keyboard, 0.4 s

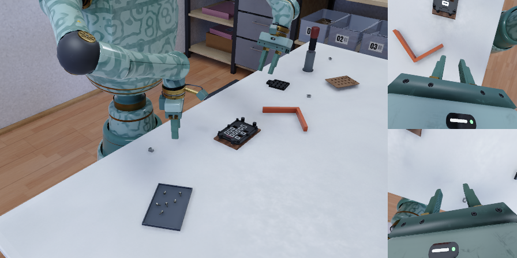R -55 621 930, 1 100 -1, -5 -1 -100, 50. L 258 545 1205, -28 91 -32, -75 0 67, 32. Base. Camera 1446, 0 55 83, 100 0 0

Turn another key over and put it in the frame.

R> a40 f17 s16 q5
